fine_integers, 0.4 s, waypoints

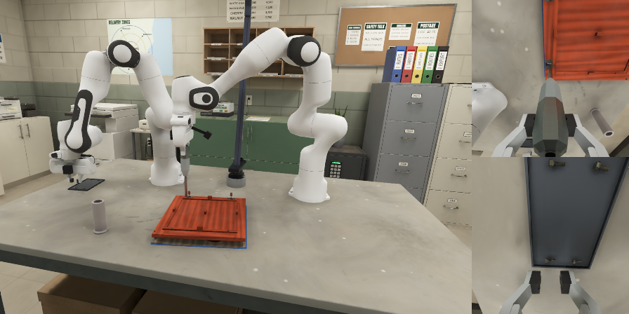R 270 -712 45, 0 0 -100, -17 99 0, 23. L 299 -152 236, 1 0 -100, 98 18 1, 34. Camera 1290 263 494, -95 -20 -25, -21 98 3
27035,-71178,4471,-2655,31289,7,2341,29925,-15211,23633,20150,24084,114,3405

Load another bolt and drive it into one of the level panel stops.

27037,-71180,4470,-2656,31289,10,2341,29917,-15155,23266,20146,24058,41,0
